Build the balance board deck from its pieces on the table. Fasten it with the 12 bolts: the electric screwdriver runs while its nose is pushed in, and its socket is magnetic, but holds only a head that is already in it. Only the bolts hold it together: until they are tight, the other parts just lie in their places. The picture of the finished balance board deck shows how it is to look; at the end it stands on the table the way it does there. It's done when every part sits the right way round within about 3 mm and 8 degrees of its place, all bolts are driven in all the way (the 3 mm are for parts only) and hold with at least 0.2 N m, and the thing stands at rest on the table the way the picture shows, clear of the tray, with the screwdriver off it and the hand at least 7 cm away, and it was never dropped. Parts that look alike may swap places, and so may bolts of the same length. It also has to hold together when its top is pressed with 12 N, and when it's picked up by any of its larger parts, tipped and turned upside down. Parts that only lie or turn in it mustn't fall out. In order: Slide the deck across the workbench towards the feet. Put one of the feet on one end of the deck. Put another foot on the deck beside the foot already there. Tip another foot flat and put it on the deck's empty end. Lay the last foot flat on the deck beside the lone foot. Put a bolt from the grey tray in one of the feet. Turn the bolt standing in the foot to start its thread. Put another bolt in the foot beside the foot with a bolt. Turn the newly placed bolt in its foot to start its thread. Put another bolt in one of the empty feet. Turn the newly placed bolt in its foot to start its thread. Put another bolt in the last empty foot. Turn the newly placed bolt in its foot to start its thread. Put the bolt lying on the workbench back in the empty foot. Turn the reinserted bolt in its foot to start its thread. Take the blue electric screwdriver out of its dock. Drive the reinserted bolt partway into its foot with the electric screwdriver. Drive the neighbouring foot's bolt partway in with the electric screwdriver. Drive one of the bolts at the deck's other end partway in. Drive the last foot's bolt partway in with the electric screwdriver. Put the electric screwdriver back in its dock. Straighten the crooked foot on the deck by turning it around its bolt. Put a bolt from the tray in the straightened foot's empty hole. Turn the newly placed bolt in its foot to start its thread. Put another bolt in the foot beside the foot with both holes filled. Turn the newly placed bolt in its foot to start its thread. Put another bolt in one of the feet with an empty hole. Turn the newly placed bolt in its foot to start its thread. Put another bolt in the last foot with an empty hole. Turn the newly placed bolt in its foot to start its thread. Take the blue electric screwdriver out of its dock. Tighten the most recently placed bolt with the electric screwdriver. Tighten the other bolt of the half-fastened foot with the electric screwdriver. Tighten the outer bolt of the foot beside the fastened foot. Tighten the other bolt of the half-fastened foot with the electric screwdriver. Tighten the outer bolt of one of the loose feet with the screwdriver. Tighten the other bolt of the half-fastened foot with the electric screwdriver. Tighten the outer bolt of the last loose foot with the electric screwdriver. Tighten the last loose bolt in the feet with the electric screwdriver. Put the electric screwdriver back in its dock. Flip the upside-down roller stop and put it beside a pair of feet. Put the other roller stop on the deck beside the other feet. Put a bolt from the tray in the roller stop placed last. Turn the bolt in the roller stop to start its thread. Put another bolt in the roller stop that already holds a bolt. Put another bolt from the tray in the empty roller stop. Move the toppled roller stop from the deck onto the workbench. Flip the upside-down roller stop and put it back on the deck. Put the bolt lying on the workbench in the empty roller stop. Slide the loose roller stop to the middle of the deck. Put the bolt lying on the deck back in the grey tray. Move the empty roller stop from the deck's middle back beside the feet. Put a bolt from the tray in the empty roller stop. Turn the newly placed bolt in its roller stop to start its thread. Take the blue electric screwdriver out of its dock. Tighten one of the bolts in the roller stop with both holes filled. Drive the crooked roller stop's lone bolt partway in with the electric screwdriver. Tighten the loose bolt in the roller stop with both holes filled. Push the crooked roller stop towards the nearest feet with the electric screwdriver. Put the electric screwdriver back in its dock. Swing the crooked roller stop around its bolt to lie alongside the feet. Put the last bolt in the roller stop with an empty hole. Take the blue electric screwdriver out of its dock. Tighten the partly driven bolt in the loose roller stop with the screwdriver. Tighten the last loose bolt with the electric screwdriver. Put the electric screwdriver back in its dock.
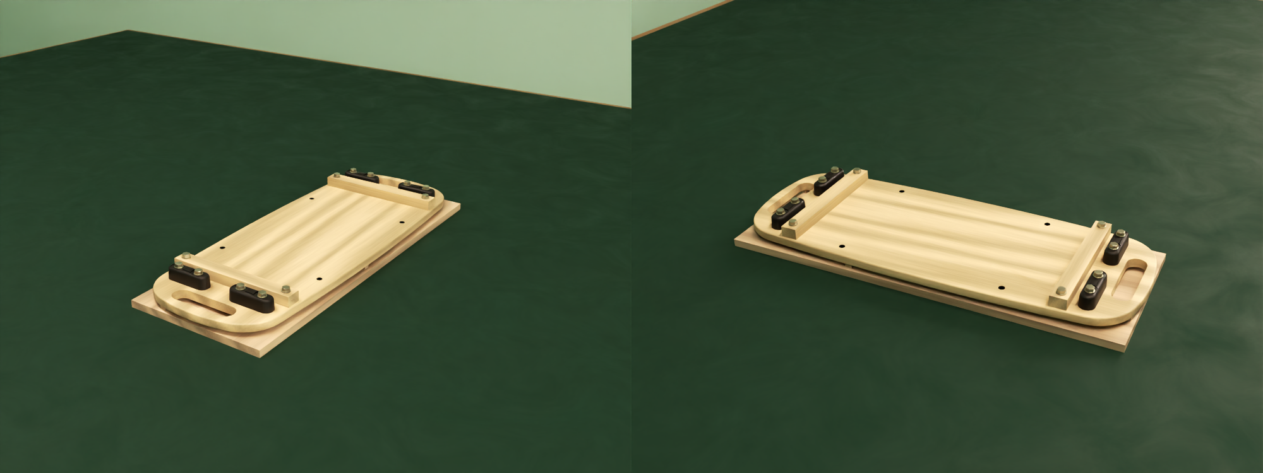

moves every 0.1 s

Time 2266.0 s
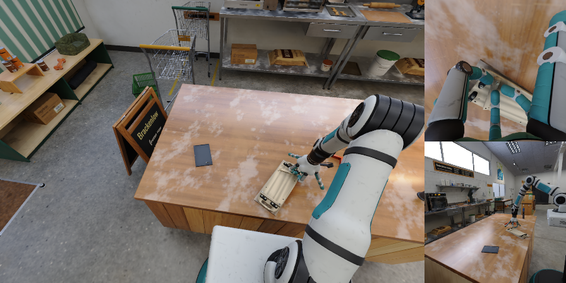C551 R614715369496600505414499449022t500481633i613463629m511515633r489515632l389464631e588566317

R499487500500502500500t500498500m501502500r499502500
R494484505498515499500t500497500m502503500r498503500
R488482511497528499500r498502500
R487483514496534499500
R489485513496534499500
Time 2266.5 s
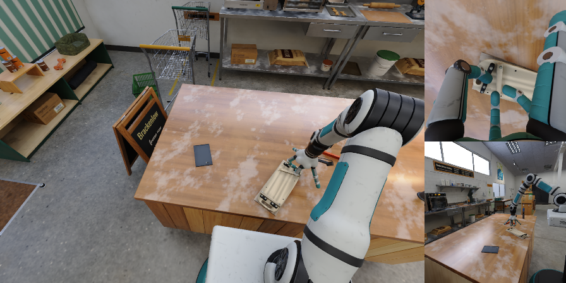C551 R610707373498600502402499481028t500478633i613463629m513518633r487517632l389464631e583562317

R492489510498526499500
R495493506499516499500
R498496502499508499500
R499498501
hold
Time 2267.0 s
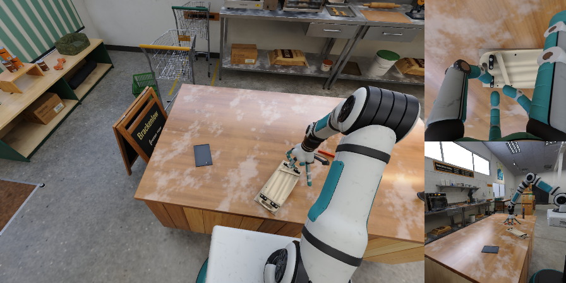C551 R608703376501600500400501509028t500478633i613463629m513518633r487517632l389464631e580561318

hold
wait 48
Rt500501501i499500501l499499499
Rt500507503i479507512m500500495r500501496l517505510
Rt500513511i443519512m501501487r499502487l554517510
Rt500518512i422526488m501502481r500501480l577525487
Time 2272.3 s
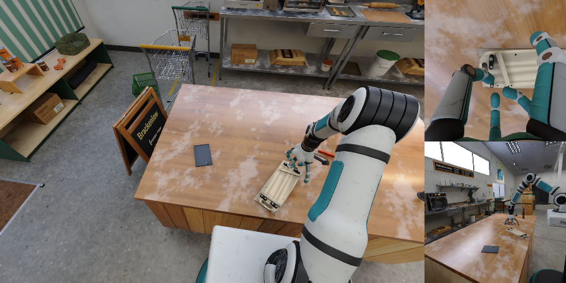C551 R607703376500600500400500509024t500484637i591470642m513518627r487518628l408470642e580562318

Rt500516509i435521467m503504482r497504482l564521467
Rt500510503m503504491r498503491l535512466
Rt500505500r497504497l512504481
Ri497501494m501502497r498502497
Rt500501500r499501497
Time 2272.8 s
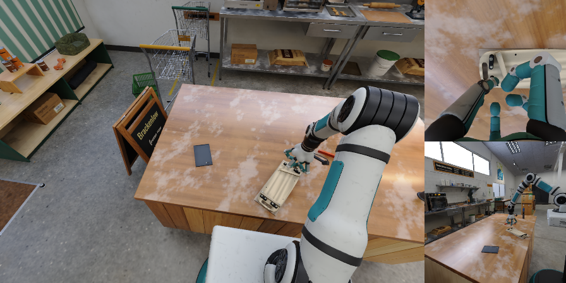C551 R607703376500600500400500509020t500499646i527491609m515522611r484521610l474491609e580562318

hold
R499500498500504500500
R495500497500521500500
R491500495500537500500
R489501495501545500500
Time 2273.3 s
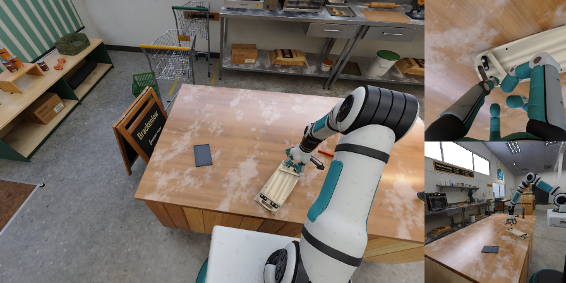C551 R605704375500600500411500545020t500500647i526492609m516522608r484522608l474492609e579561318

R488501495501546500500
R489501496500546500500
R489501496500546500500
R489501496500546500500
R489501495500546500500
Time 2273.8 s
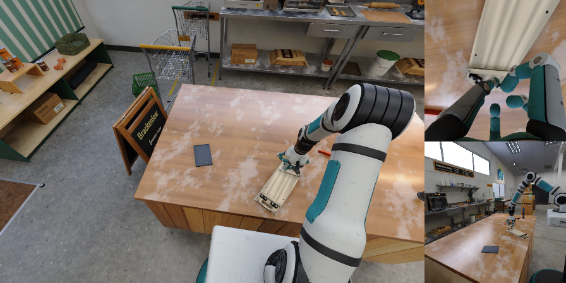C551 R599705373501600500468500595020t500500647i526492609m516522608r484522608l474492609e576560318

R489502495500546500500
R490502495501544500500
R491504496501538500500
R493508497500529501500
R496514498500516501500
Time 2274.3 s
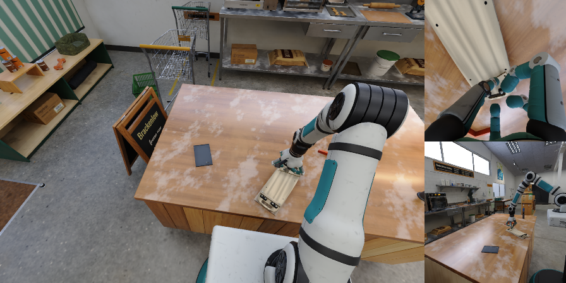C551 R594708371500600500543500590020t500500647i526492609m516522608r484522608l474492609e574560318

R499515498500506500500
R500509499
hold
hold
hold
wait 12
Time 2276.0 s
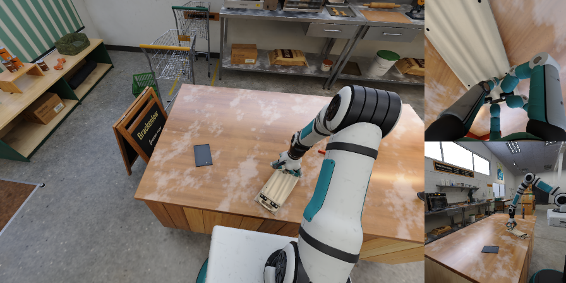C551 R594712371500600500545500589020t500500647i526492609m516522608r484522608l474492609e575562320

R501501498
R501503498
R501505498
R500505499
R500504499
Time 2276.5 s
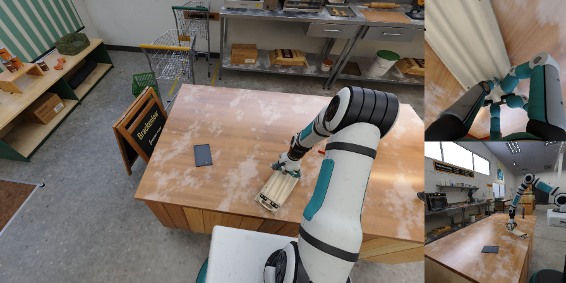C551 R594714371500600500545500589020t500500647i526492609m516522608r484522608l474492609e575564321

R500504499
hold
hold
hold
hold
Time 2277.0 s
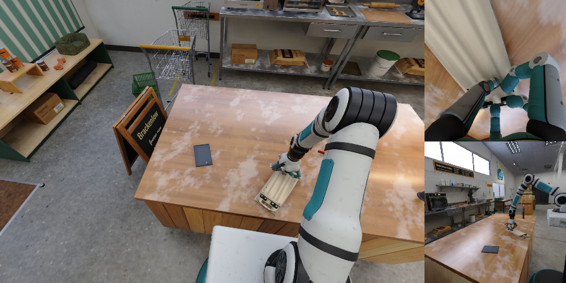C551 R594715371500600500545500589020t500500646i526492609m516522608r484522608l474492609e576565322

hold
hold
hold
hold
hold
hold
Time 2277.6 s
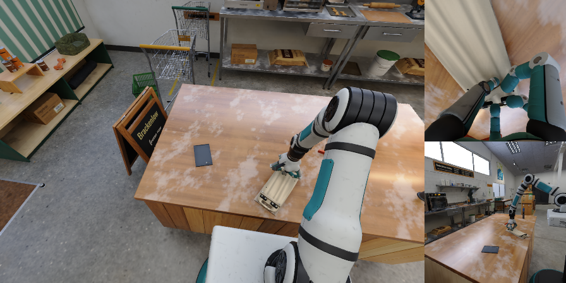C551 R594715371500600500545500589020t500500646i526492609m516522608r484522608l474492609e576565322

hold
hold
hold
hold
hold
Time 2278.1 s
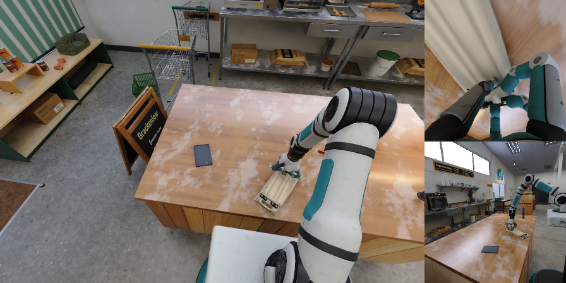C551 R594715371500600500545500589020t500500646i526492609m516522608r484522608l474492609e576565322

hold
hold
hold
hold
hold
hold
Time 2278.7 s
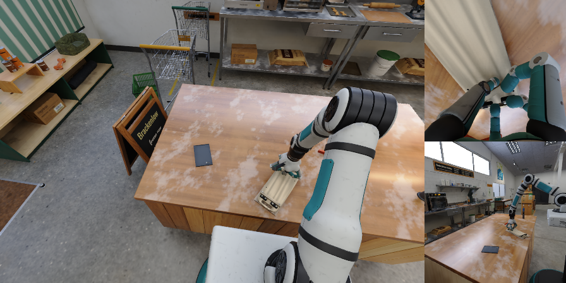C551 R594715371500600500545500589020t500500646i526492609m516522608r484522608l474492609e576565322

hold
hold
hold
hold
hold
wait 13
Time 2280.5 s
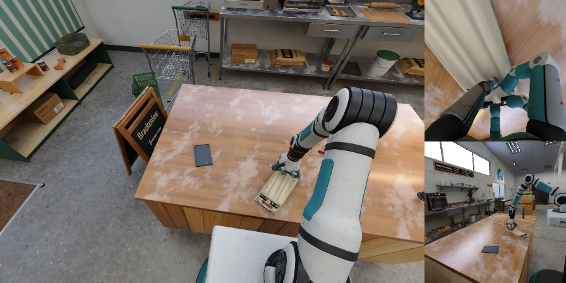C551 R594715371500600500545500589020t500500646i526492609m516522608r484522608l474492609e576565322

hold
hold
hold
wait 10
R500499499500496500500
R500499499500486500500
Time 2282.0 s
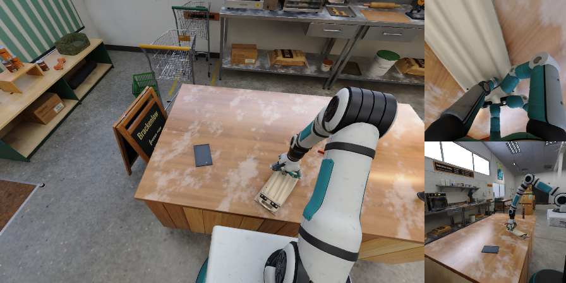C551 R594715371500600500540500592020t500500646i526492609m516522608r484522608l474492609e576565322

R500499499500477500500
R499499499500473500500
R499499500500473500500
R500498500500473500500
R500498499500474500500
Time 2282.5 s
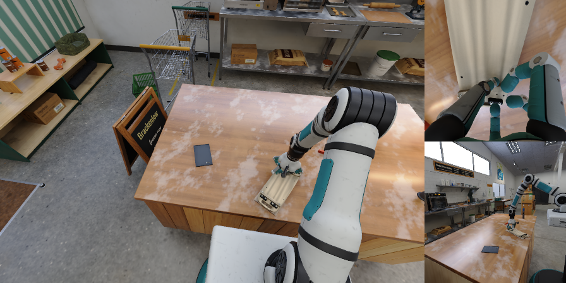C551 R594715371500600500496500600020t500500646i526492609m516522608r484522608l474492609e575564322

R500499499500474500500
R500499500500478500500
R500499500500488500500
R500499499
hold
hold
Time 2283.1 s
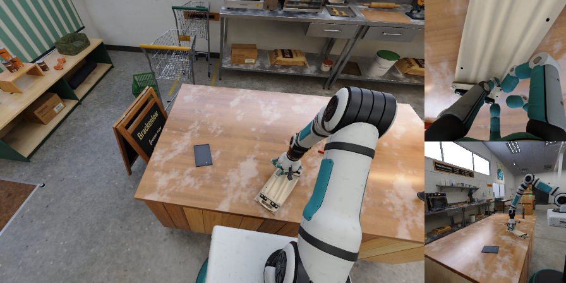C551 R593715371501600500467500594020t500500646i526492609m516522608r484522608l474492609e575564322

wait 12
R501499500
R501500501
R501500501
R501499501
R501499501
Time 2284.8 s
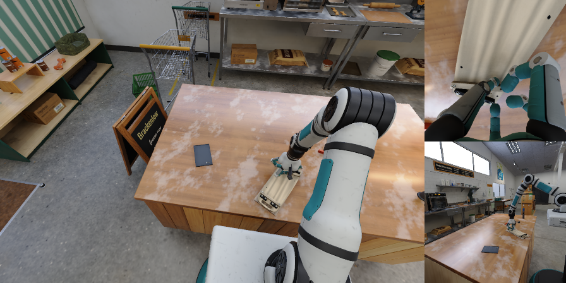C551 R594715372501600500467500594020t500500646i526492609m516522608r484522608l474492609e575565322

R501499501
R501499501
R501499501
hold
R500499501
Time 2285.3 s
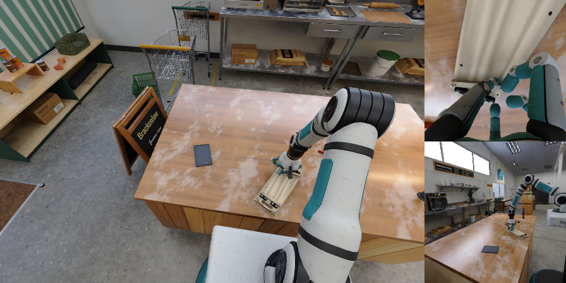C551 R594715373501600500467500594020t500500646i526492609m516522608r484522608l474492609e575565322

hold
R500499500
R501499500
R501499501
R501500501
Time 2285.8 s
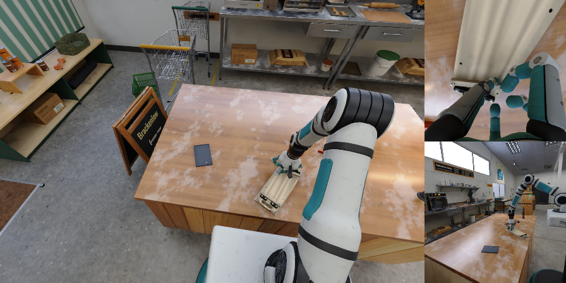C551 R594715374501600500467500594020t500500646i526492609m516522608r484522608l474492609e575565323

hold
R501499500
hold
R500499500
R500499500
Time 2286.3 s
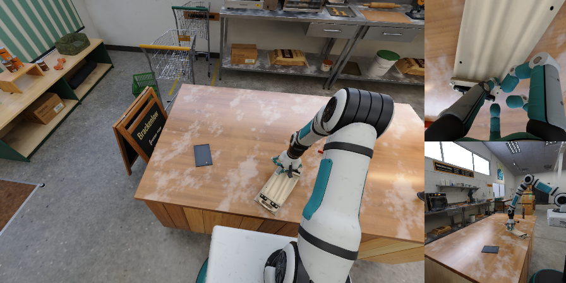C551 R594715374501600500467500594020t500500646i526492609m516522608r484522608l474492609e575566323

hold
hold
hold
hold
hold
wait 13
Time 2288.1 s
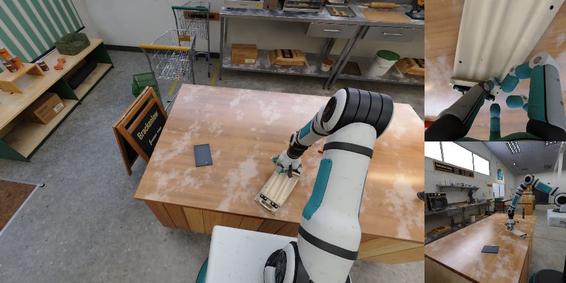C551 R594715374501600500467500594020t500500646i526492609m516522608r484522608l474492609e575566323

hold
hold
hold
hold
hold
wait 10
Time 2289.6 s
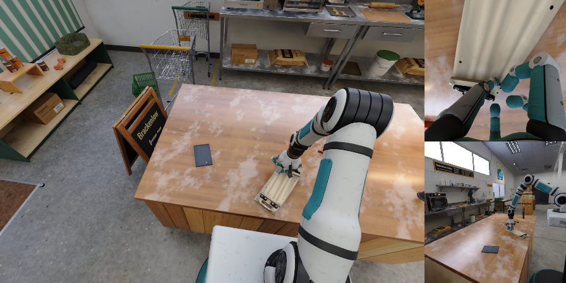C551 R594715374501600500467500594020t500500646i526492609m516522608r484522608l474492609e575566323

hold
hold
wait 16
R500499500
hold
R501500500
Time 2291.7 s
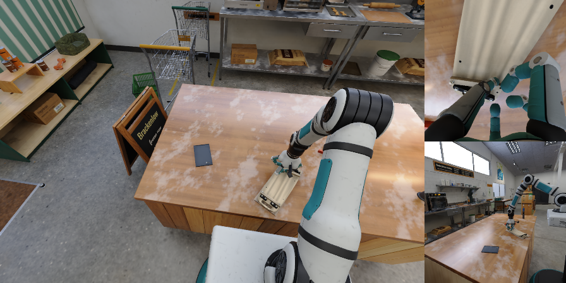C551 R594715374501600500467500594020t500500646i526492609m516522608r484522608l474492609e575566323

R501500501
hold
R500499500
hold
R500499500
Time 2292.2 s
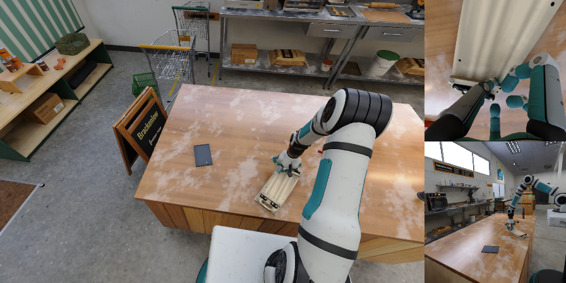C551 R595715375501600500467500594020t500500646i526492609m516522608r484522608l474492609e575566323

R501498501
hold
R500499500
R500499500
R500499501
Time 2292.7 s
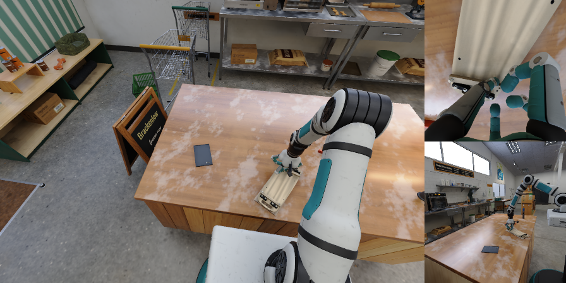C551 R595714376501600500467500594020t500500646i526492609m516522608r484522608l474492609e575566323

R501499501
hold
hold
hold
hold
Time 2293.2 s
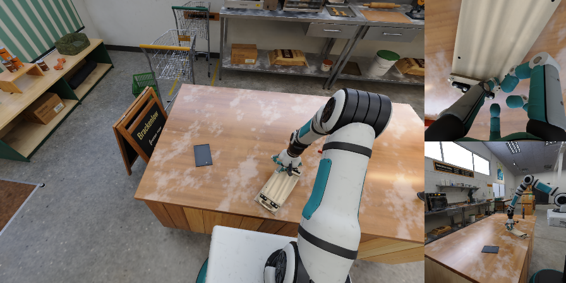C551 R595714376501600500467500594020t500500646i526492609m516522608r484522608l474492609e575567323

hold
hold
hold
hold
hold
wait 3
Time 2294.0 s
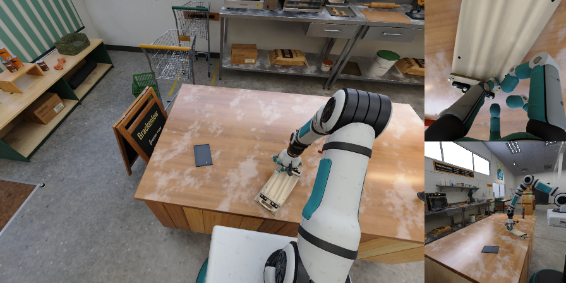C551 R595714376501600500467500594020t500500646i526492609m516522608r484522608l474492609e575567323

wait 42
R499498498
R499496496
R499490497
R501484499500497501500
R506481500500487501500
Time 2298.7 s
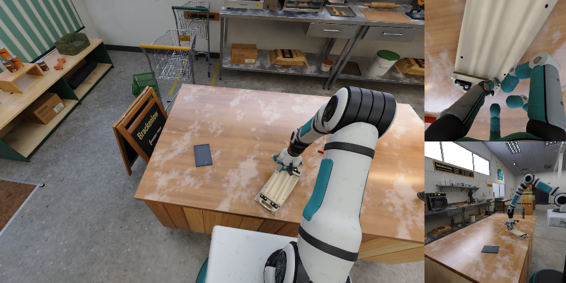C551 R594712375500600500467500594020t500500646i526492609m516522608r484522608l474492609e575564321

R511482500500476500500
R513483500500469500500
R512485500500468500500
R509489500500476500500
R506493499500485500500
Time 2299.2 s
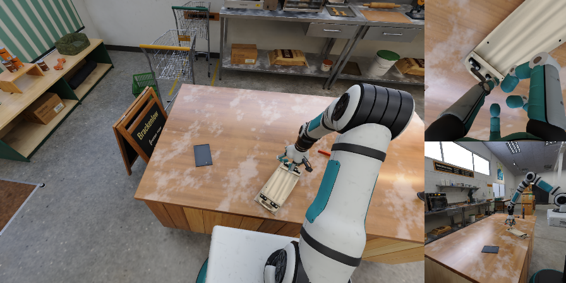C551 R600703376500600500425500566020t500500646i526492609m516522608r484522608l474492609e576560318

R503497499500493500500
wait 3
R500499499
hold
Rt500489505i505499511m502502510r498502510l495498511
Rt500465510i528491531m511514529r490514529l472491531
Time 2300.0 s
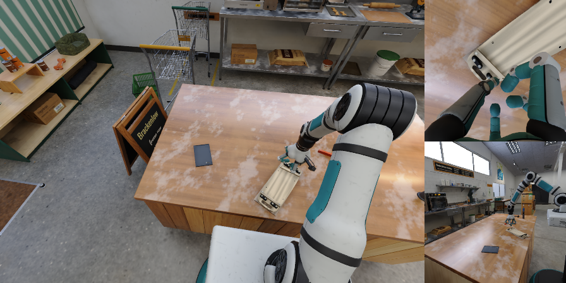C551 R601702376500600500421500562021t500498647i526491611m516522610r484522610l474491611e577559317

Rt500432506i563480532m526535538r474536538l440481534
Rt500429498i573476514m532543528r469544528l429477516
Rt500444491i559480493m527538511r473538511l443481495
Ri531490487m515521500r485521500l469490487
Rt500487495l486495491
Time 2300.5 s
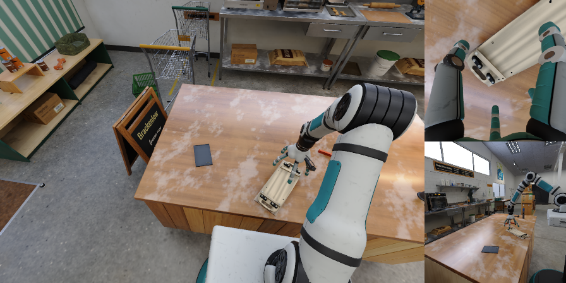C551 R601702376500600500421500562156t500414649i606466634m551570647r449570647l397466636e577559317

Ri505498496m502503499l493498495
Ri504499497r499501500l494498496
R502500499500495500500t500503500m499498500r501498500l496499497
R508501500500481500500t500507500m497495500r503495500
R513502500500469500500t500510500m495492500r505492500
